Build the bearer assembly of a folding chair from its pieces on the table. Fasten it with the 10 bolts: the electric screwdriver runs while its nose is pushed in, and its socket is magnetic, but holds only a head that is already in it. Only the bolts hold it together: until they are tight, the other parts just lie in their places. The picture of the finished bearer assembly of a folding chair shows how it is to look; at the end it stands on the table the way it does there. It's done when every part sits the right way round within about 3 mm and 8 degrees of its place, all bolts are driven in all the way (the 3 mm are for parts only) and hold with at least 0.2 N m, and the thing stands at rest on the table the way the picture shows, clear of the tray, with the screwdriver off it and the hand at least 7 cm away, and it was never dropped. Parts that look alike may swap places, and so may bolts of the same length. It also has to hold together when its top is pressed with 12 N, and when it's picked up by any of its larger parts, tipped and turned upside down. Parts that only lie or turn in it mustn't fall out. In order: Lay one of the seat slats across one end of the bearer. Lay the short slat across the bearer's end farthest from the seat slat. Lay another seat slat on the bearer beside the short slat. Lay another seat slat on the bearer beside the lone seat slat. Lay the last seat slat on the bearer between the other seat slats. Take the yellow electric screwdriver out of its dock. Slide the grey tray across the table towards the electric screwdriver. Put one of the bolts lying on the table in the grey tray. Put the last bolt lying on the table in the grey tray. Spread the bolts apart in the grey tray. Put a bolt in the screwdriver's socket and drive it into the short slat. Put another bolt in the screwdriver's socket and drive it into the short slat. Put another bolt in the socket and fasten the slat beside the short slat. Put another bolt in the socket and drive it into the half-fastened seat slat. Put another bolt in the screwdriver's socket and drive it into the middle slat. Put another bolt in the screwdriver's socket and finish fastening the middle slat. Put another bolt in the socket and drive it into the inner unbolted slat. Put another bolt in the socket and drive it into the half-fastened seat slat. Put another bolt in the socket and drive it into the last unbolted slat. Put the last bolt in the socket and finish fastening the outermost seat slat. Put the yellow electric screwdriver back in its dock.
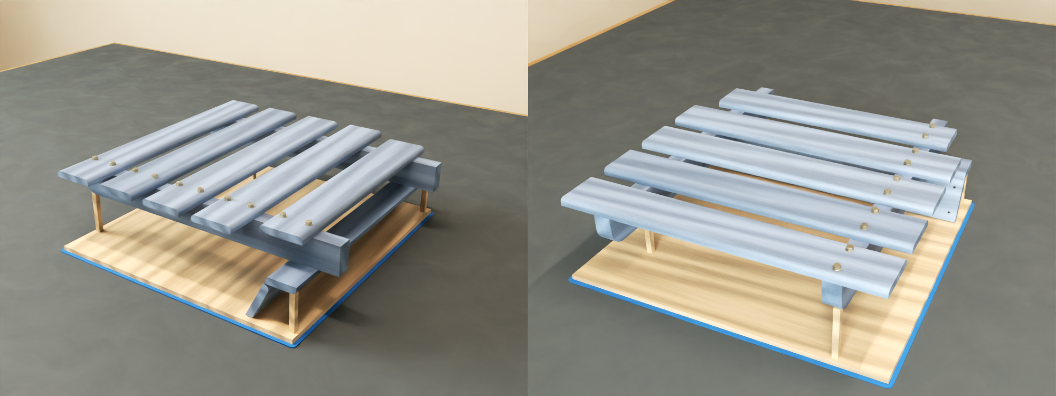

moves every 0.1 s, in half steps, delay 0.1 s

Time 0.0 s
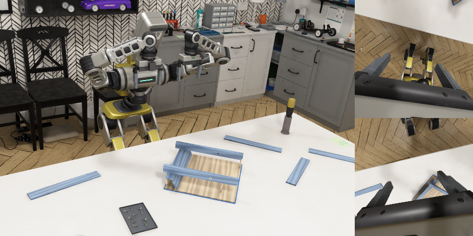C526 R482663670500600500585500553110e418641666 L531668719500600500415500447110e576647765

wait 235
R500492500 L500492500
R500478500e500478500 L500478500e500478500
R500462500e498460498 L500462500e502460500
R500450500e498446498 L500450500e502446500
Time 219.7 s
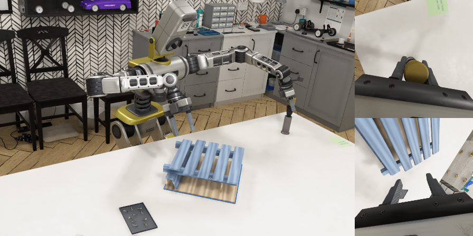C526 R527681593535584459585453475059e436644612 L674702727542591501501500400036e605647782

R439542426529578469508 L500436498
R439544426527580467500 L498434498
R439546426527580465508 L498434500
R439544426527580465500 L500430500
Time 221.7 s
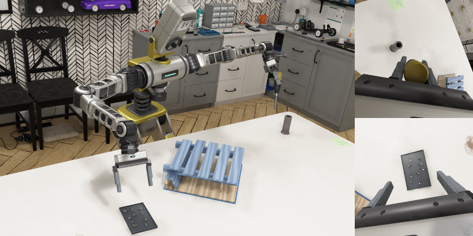C526 R483713539522586455410500457108e422659616 L651672735538578450465462414036e589659813

L447486540544478502500
L457490534540478502500
L469492525532482503500
L477496519524486505500
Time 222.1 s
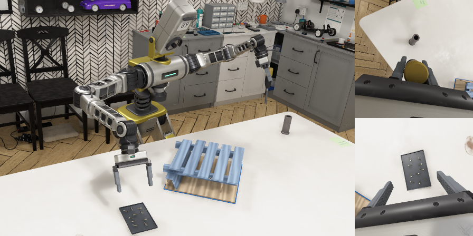C526 R483713539522586455410500457108e422659616 L642669742543587476477485404036e590657811

L481496515518488503500
L484498511512494502500
L490498506506496502500
L494498504504498502500
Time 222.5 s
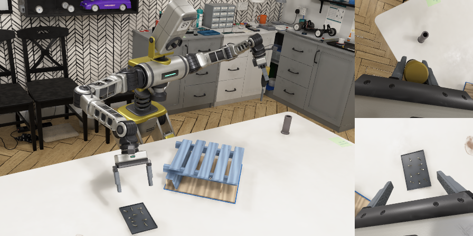C526 R483713539522586455410500457108e422659616 L638669745542591492484499401036e592654809

L494498504
L494498502
L496498502
hold
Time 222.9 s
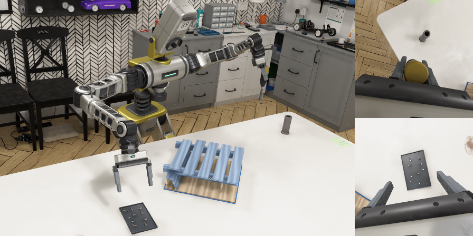C526 R483713539522586454410500457108e422659616 L637669746541591494485500401036e592654808

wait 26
R500504500
R500518496
R502536490
R503556486
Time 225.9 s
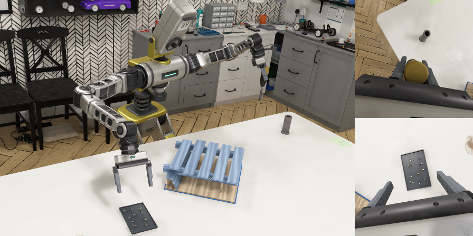C526 R483713539522586454410500457108e422659616 L637669746541591494485500401036e592654809

R503566484
R503562486
R502550490
R502538494
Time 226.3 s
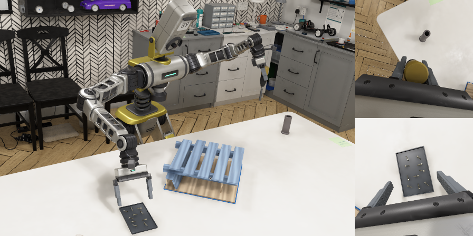C526 R484727535522586455410500457108e427662614 L637669746541591494485500401036e592654809

R500532498
R502526500
R500522498
R500516500
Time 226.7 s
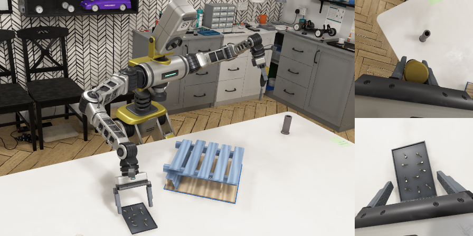C526 R485734535522586455410500457108e429664613 L637669746541591494485500401036e592654809

R500512500
R500506500
hold
hold
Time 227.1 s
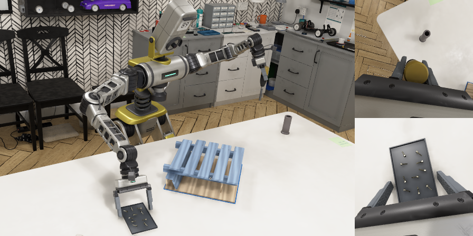C526 R485737534522586454410500457108e430665612 L637669746541591494485500401036e592654809

R500500500502500500472
hold
R500500500500500500500
hold
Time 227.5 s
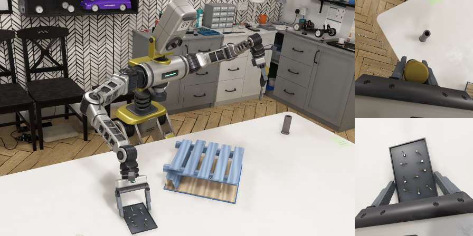C526 R485737534522587455410500457096e430665612 L637669746541591494485500401036e592654809

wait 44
R500494500 L496498496
R500480500 L485498485500504500500
R500462502 L471498467500508500500
R504446506498502498500 L456500450500512500500
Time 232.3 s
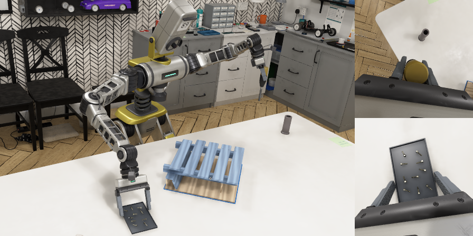C526 R484735535521587456410500457096e430664612 L635669743541591493483500401036e592654808

R511434516498506498500 L444500436500516500500
R517426529498510500500 L435500424500518500500
R526420545500512500500 L433500420498520500500
R534420557500516498500 L431502419498520500500e520462453
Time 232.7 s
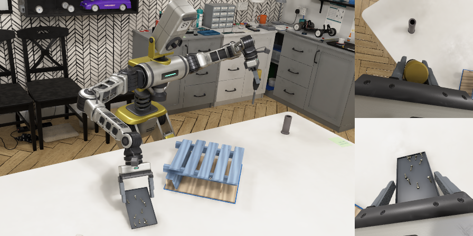C526 R487722539518587454407499463096e426661614 L622669729540591489472501404036e596650803

R543424566500522498500 L431500419500520500500
R547436576500524498500e508480498 L431500421500518500500
R545464580502526500500 L431502419500518502500
R549480584502528500500 L431500419500520500500
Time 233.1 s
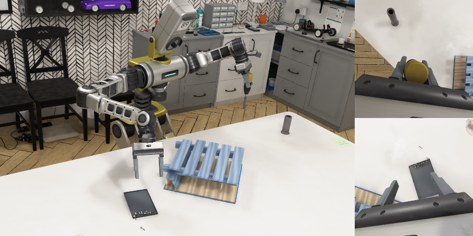C526 R496707553512586451402501478080e425658614 L608670712538591483459501409036e600641791

R485512473500492500500 L523498527500494500500
hold
R471510467
hold
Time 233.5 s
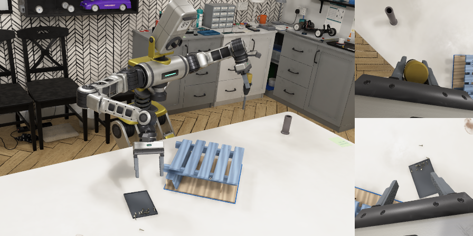C526 R495708552512586451402501478080e425658614 L609670713538591483459500409036e601642790

hold
hold
hold
hold
